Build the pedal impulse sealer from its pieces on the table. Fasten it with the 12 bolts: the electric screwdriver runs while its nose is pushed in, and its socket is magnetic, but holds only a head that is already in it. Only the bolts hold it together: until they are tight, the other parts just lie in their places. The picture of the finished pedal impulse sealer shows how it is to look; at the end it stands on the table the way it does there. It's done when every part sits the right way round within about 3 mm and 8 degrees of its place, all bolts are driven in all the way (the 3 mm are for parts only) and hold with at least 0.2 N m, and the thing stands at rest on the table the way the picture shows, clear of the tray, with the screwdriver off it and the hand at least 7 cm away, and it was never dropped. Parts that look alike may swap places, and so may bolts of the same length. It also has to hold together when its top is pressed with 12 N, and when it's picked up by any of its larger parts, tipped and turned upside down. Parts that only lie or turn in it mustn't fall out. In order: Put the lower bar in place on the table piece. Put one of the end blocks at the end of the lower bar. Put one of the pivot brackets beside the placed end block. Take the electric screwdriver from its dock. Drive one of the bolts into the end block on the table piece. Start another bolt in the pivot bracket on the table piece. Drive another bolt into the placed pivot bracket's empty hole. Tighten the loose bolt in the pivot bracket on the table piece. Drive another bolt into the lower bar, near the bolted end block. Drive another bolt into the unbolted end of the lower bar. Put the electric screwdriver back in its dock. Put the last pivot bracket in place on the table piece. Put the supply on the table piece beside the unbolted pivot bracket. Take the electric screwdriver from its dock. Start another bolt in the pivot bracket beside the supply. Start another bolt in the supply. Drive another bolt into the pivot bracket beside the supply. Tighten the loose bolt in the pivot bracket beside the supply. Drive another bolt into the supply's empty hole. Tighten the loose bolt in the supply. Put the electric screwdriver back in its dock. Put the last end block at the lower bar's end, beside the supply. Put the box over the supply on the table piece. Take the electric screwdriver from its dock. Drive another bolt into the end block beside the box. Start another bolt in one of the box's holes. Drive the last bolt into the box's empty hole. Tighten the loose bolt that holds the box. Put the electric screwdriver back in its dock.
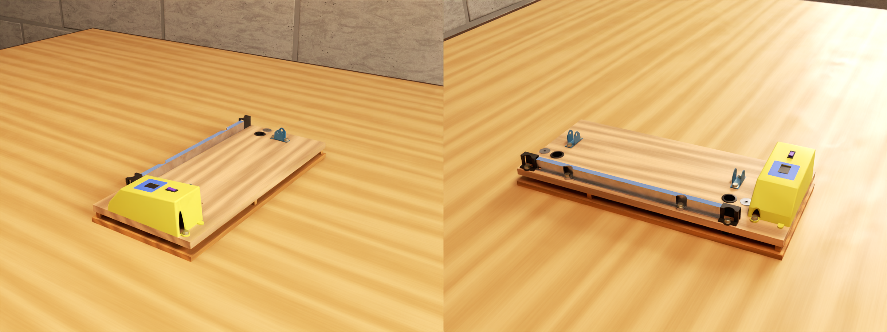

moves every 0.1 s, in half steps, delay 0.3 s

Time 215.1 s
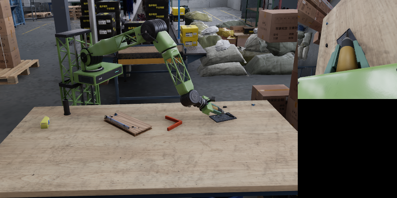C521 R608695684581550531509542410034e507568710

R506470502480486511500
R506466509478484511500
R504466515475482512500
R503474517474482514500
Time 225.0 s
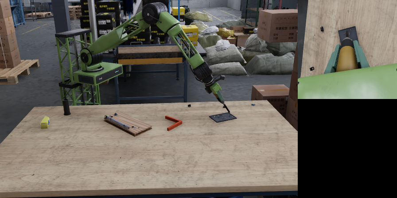C521 R610680691552583520535501406034e509546729

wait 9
R496490499
R487478501499500504500
R474470502498502511500
R464472502495506521500
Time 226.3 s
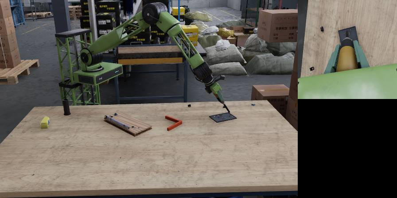C521 R610679691552583520535501406034e509546729

R454474500494510527500
R448474501493510532500
R447476500492510533500
R446478497491512535500
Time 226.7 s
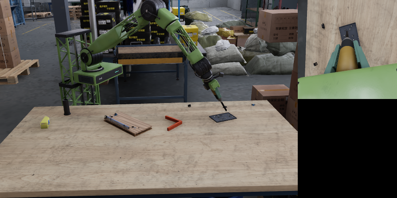C521 R602674691541590515530502405034e506538733

R449478497492512533500
R453474495493510532500
R456476497492510529500
R462482499493508524500
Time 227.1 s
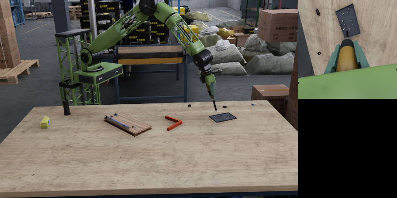C521 R591669691521597508523503403034e505532738

R467484499494506520500
R468486497495504514500
R475488498499504509500
R489492498499502504500
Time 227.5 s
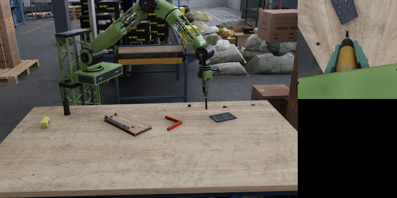C521 R581664690501600501515501401034e505530741

R498498499
hold
hold
hold
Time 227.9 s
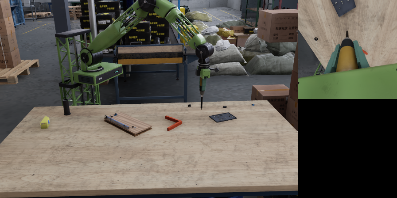C521 R578663690497600500514501401034e505529741

B501500499
B502501496
B503503492
B506503488
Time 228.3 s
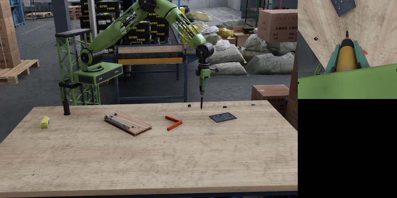C521 R578663689497600500513501401034e505529741

B508504485
B509506481
B511507478
B513509475
